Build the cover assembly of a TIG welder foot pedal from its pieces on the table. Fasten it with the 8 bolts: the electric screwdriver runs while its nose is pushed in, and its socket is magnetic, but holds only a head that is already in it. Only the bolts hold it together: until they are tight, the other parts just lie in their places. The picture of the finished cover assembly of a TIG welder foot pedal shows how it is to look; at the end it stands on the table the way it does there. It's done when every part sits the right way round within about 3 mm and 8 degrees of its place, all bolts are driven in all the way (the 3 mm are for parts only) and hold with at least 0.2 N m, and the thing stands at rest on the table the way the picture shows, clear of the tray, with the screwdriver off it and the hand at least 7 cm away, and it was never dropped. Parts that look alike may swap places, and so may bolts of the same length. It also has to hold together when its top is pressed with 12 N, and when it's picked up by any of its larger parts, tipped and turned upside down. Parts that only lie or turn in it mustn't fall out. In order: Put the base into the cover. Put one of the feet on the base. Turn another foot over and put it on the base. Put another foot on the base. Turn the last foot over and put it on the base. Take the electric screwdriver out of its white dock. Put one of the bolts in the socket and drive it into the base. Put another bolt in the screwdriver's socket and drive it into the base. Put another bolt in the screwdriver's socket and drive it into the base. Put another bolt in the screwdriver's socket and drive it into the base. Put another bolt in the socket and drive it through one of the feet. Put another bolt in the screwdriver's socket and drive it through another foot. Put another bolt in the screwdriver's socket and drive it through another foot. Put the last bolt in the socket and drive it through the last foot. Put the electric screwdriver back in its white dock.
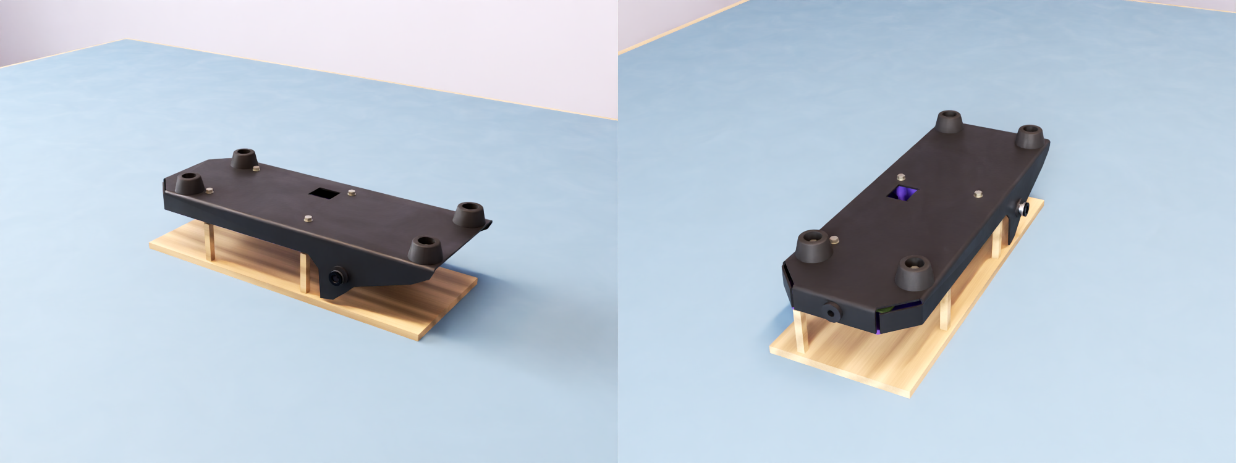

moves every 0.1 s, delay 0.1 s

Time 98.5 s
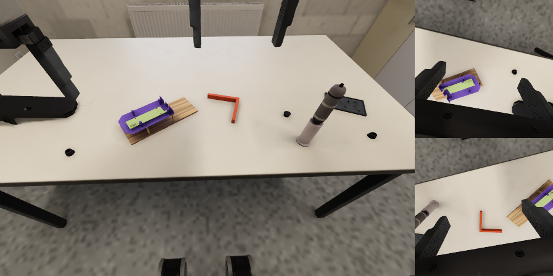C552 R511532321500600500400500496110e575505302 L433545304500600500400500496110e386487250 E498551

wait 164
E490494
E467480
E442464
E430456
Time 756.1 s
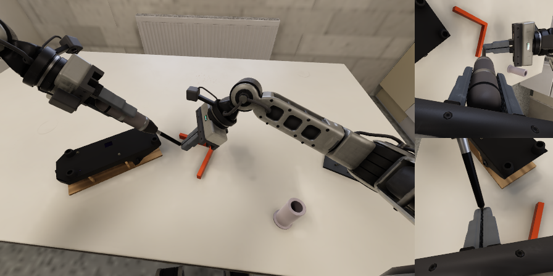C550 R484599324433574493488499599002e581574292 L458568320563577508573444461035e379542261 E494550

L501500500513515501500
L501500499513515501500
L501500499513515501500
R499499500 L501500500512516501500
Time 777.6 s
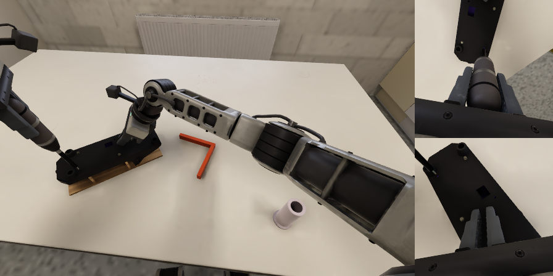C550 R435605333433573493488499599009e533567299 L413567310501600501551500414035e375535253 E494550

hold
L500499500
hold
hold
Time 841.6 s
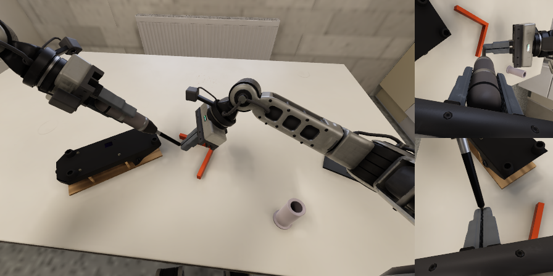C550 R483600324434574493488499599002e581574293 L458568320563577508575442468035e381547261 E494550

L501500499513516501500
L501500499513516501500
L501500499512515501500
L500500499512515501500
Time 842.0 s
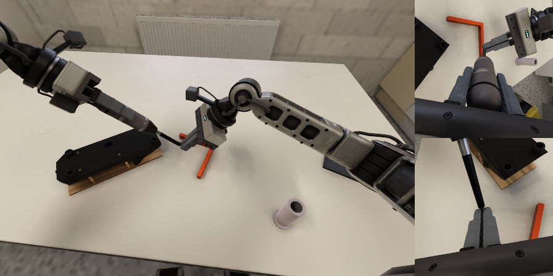C550 R483599324433574493488499599001e581574293 L458568320564577509565452441035e381548261 E494550

L500500500512516501500
L500500500512516501500
L501500500512515501500
L501500500512515501500
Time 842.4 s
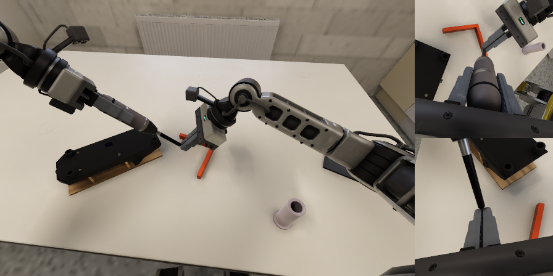C550 R483600324433574493488499599002e581574293 L458568320564576508551466421035e381549261 E494550

L501500500509512501500
hold
hold
hold
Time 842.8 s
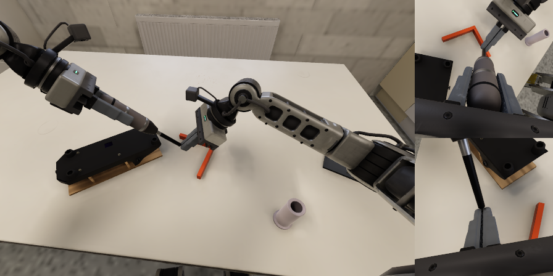C550 R483600324433574493488499599001e581574293 L458568320564576508542474413035e382550262 E494550

hold
Le505512502
hold
hold
R500499500
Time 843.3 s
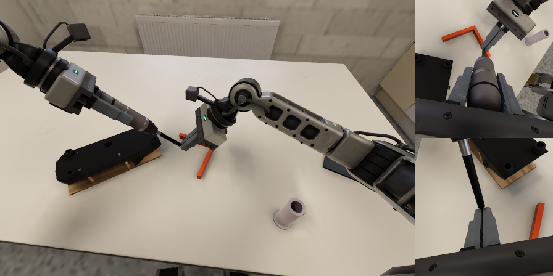C550 R483599324433574493488499599001e581574293 L458568320564576508542473413035e383552262 E494550

hold
hold
hold
hold
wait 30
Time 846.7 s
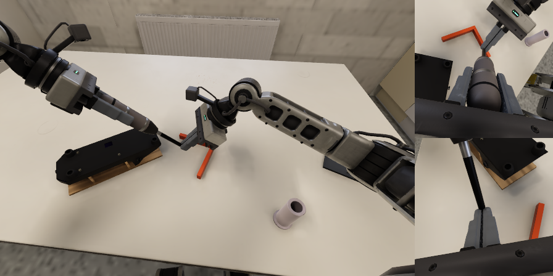C550 R483599324433574493488499599001e581574293 L458568320564576508542473413035e383552262 E494550

hold
hold
hold
hold
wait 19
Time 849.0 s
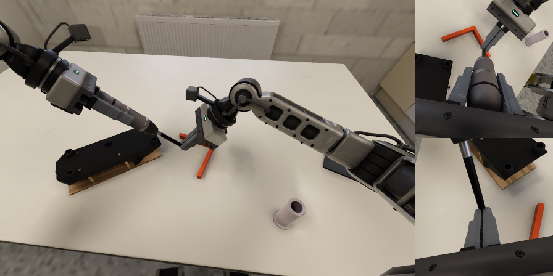C550 R483599324433574493488499599001e581574293 L458568320564576508542473413035e383553262 E494550

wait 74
R500501500500500500514
R500501500500500500508
hold
hold
hold
hold
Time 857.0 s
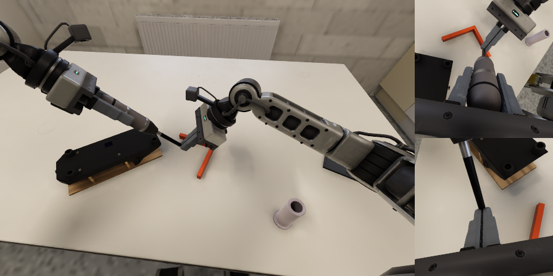C550 R483599324433574493488499599008e581574293 L458569320564577508542473413035e383552262 E494550

hold
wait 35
L499499500
L497497500
L495494499
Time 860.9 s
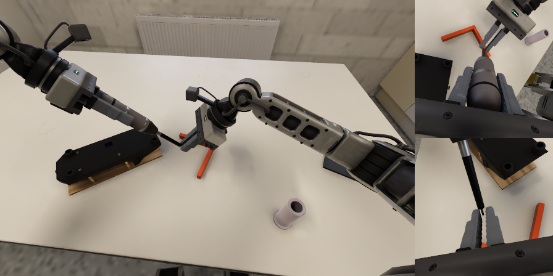C550 R483600324433574493488499599008e581574293 L457568320564577507542473413035e383552262 E494550

L493490499
L490487499
L489483499500500502500
L488480501500500505500
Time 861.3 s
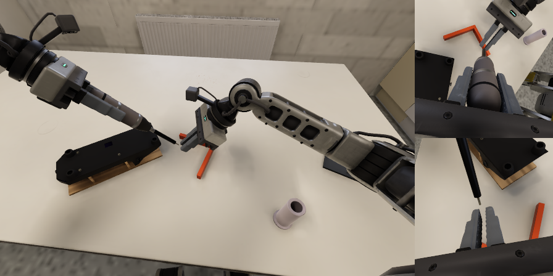C550 R483600324433574493488499599008e581574293 L454563320563577507542474413035e382550261 E494550

L483478505499500509500
R499500500 L477478508499500512500
R490499504 L473482512499500514500
R480499509 L472487514499500515500
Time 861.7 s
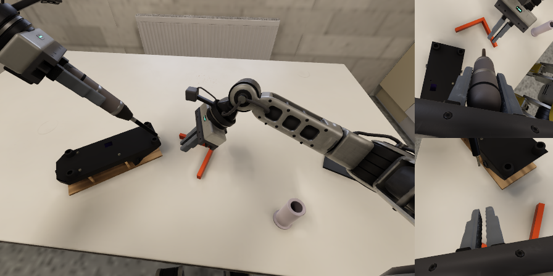C550 R481599324433574493488499599008e579574293 L444555323549587506546480414035e383543267 E494550

R468497514 L473493516498500515500e506481514
R459495518 L474497517499500514500e505478511
R454493519 L475501517499500514500e505479509
R453492520 L476505517499500515500e506480508
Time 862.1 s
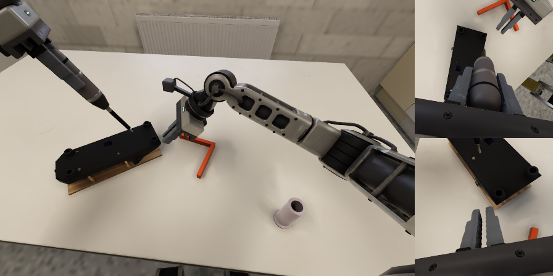C550 R465598331433574492488500599008e563571300 L433554330529596504550488414035e386534272 E494550

R455497519e453489509 L480512516499500516500e507484509
R459502518 L485516515499500515500e507486509
R469511513 L491520511499500513500e507491508
R480514509 L499518508499500511500e507492507
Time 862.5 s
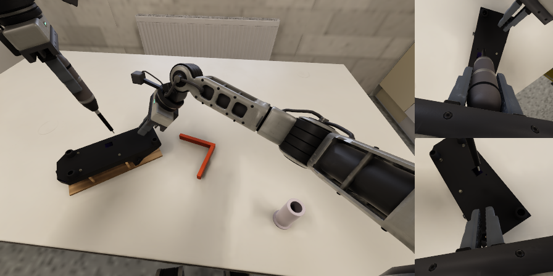C550 R447600339433574492488500599008e544566302 L427562337505600501551498414035e389529276 E494550

R492519504 L502517503
R498515503 L501512502500500502500
R499508501 L500506500
L500502499
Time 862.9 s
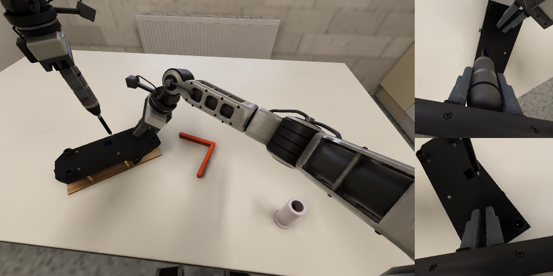C550 R446603340433574492488500599008e541567301 L427565337501600501551500414035e390528277 E494550

hold
hold
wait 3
R501500499500500501500
hold
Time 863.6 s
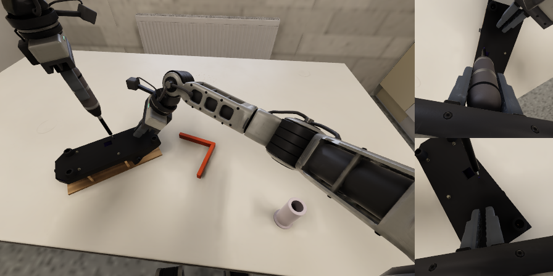C550 R446604339433574493488499599008e541567301 L427565337501600501551500414035e390528277 E494550

R500500500
hold
hold
hold
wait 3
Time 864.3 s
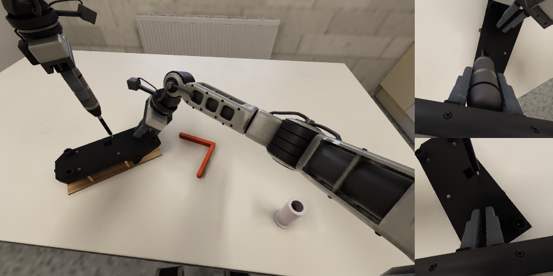C550 R446604340432573493488499599008e541568301 L427565337501600501551500414035e390528277 E494550

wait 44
L501500500
L501503500
L501504500
L501503500
L501502500
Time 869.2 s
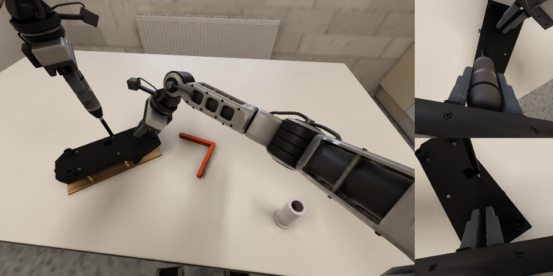C550 R446604340433573493488499599008e541568301 L427567338501600501551500414035e390529277 E494550

L500501500
L500502500
hold
L500501500
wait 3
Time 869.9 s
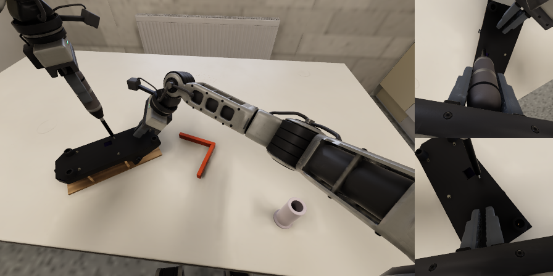C550 R446604340432573493488499599008e541568301 L427567338501600501551500414035e390529277 E494550

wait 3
Le501507501
Re500500500
L500500500500500500500e501503501
Re499496499
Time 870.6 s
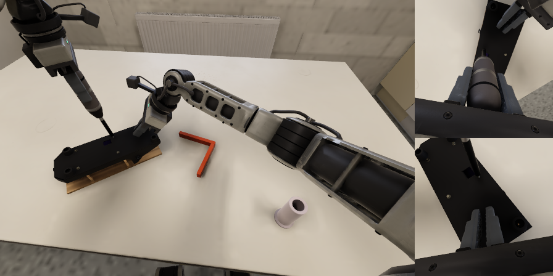C550 R446603340432573493488499599008e541567301 L427567337501600501551500414035e390529277 E494550

Le500502500
hold
hold
hold
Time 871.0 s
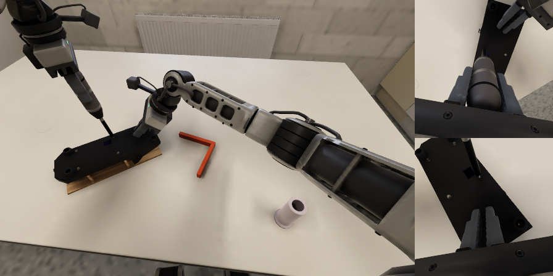C550 R446603339432573493488499599008e541567301 L427567337501600501551500414035e390530277 E494550

hold
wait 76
R500501500 L500500500
R500504500 L500503500
R500506500 L500505500
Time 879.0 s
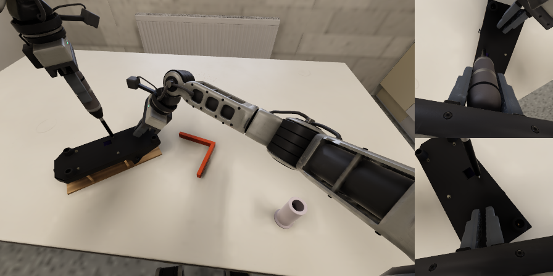C550 R446604340433573493488499599008e541568301 L427568338501600501551500414035e390530277 E494550

R500507500 L500506500
R500505499 L500505500
R500503500
hold
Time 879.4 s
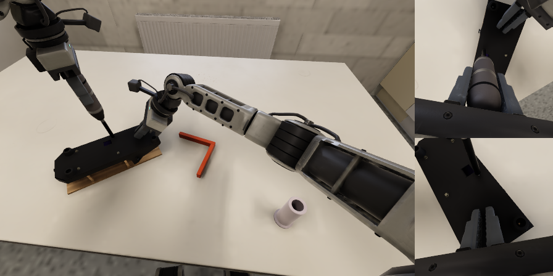C550 R446605340432573493488499599008e541568301 L427569338501600501551500414035e389531278 E494550

hold
hold
R500505500e501495501 L500504500
R500506500 L500505500e500504500
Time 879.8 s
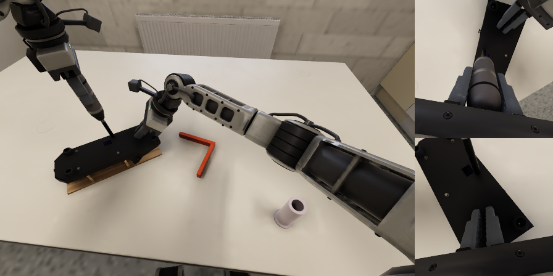C550 R446605340432573493488499599008e541568301 L427569338501600501551501414035e389531278 E494550

L500506500
R500507500
R500508500
L499505500
